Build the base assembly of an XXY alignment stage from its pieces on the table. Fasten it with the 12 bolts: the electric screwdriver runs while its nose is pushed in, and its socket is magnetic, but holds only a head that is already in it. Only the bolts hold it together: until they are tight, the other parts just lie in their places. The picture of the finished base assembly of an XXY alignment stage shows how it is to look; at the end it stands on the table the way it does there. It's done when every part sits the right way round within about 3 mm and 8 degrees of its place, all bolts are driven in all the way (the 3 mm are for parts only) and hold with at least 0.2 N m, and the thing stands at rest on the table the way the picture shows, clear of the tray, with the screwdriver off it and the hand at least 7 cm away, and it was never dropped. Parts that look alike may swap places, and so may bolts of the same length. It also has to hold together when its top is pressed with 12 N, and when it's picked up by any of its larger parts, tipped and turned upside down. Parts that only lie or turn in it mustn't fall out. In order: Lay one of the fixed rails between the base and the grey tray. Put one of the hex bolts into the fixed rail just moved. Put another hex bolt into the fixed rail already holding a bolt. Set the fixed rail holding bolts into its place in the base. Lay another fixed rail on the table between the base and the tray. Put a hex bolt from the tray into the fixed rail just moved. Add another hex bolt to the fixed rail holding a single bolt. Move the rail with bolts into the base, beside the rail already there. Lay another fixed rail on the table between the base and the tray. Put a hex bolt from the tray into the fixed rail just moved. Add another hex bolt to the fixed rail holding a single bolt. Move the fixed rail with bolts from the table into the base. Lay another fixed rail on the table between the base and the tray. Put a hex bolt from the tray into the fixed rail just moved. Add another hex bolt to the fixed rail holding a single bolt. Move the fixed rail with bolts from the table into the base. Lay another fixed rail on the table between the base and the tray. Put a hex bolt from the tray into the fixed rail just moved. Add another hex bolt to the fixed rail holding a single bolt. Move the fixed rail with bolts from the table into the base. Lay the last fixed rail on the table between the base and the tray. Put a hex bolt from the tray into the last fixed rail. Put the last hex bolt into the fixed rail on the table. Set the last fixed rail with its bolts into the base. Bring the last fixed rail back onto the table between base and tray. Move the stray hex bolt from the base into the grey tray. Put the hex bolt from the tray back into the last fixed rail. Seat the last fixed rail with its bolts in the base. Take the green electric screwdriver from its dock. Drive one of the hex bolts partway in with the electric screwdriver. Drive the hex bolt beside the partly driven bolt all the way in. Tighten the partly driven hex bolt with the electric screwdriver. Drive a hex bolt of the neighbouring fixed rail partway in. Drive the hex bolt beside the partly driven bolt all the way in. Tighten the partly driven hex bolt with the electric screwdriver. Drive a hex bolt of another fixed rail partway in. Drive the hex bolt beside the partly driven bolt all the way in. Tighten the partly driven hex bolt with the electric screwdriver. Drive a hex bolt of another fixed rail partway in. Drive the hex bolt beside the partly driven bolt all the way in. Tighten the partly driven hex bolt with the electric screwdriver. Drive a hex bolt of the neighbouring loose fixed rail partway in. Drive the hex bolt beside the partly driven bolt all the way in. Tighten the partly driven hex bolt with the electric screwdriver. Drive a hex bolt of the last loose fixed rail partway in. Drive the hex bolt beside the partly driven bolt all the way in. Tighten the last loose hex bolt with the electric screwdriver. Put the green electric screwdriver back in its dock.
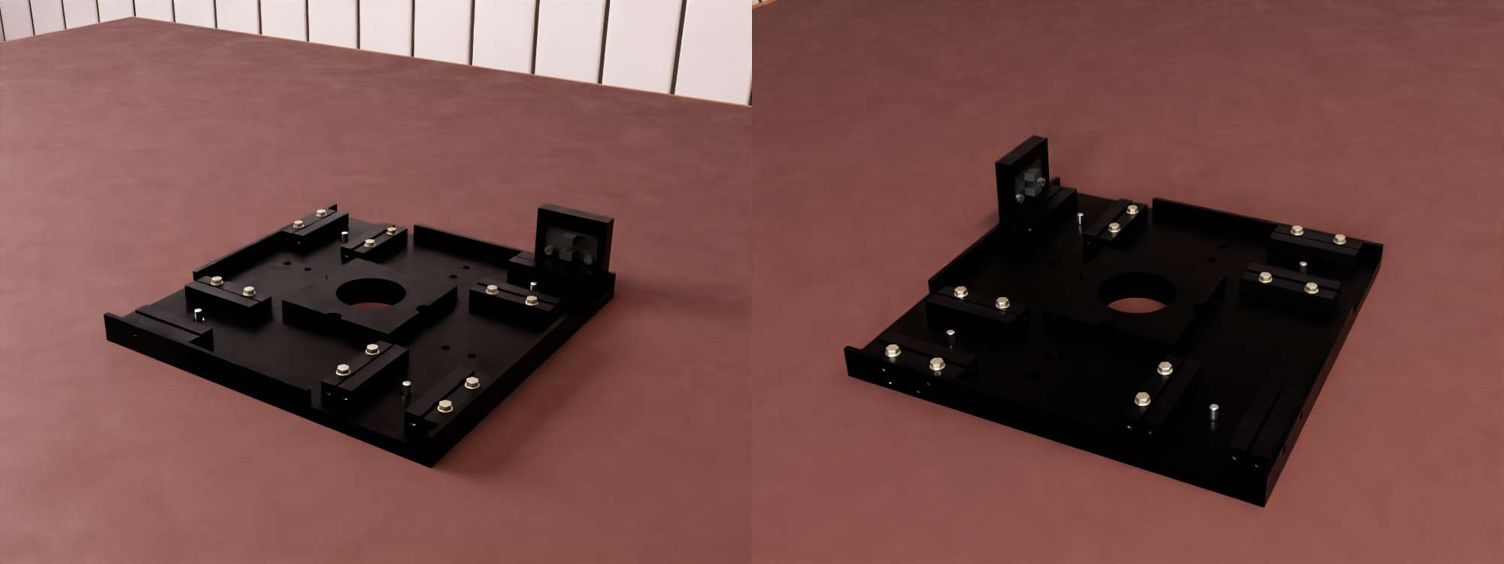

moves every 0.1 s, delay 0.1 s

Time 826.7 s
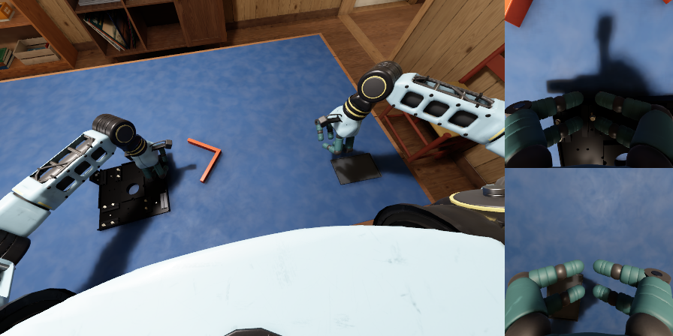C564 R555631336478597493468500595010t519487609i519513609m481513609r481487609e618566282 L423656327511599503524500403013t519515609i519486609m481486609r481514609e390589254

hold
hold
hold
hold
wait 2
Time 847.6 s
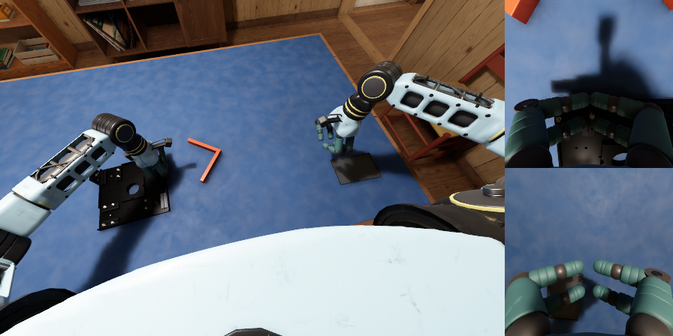C564 R555631336478597493468500595010t519487609i519513609m481513609r481487609e618566283 L423655328511599503529500404000t519509608i519493607m481489609r481511609e390590255

Lm500503500
Lr500498500
hold
hold
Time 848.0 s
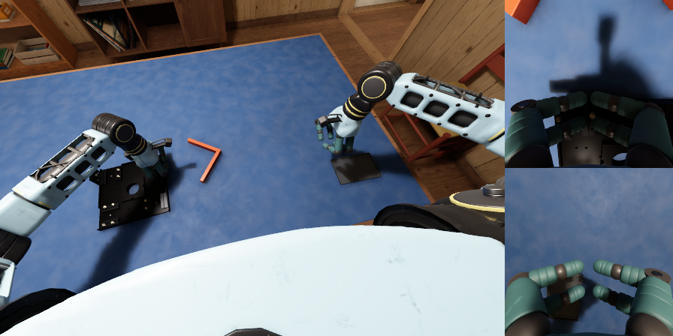C564 R555631336478597493468500595010t519487609i519513609m481513609r481487609e618566283 L423655328511599503529500404003t519509609i519490608m481489610r481511610e390590255

Lr500497499
Lm500503499
hold
hold
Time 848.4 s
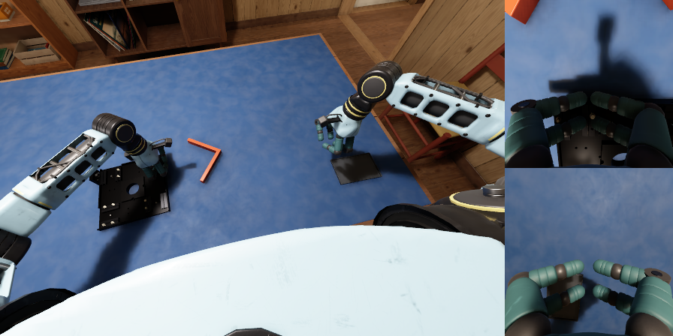C564 R555631336478597493468500595010t519487609i519513609m481513609r481487609e618566283 L423655328511599503529500404003t519509609i519490609m481489610r481511610e390590255

Lm500503498r500497499
hold
hold
hold
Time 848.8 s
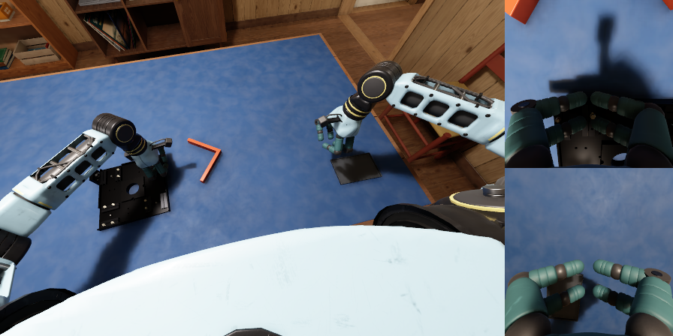C564 R555631336478597493468500595010t519487609i519513609m481513609r481487609e618566283 L423655328511599503529500404003t519509609i519490609m481489610r481511610e390590255

Lr500496498
Lm500504498
Lm500503498r500497498
hold
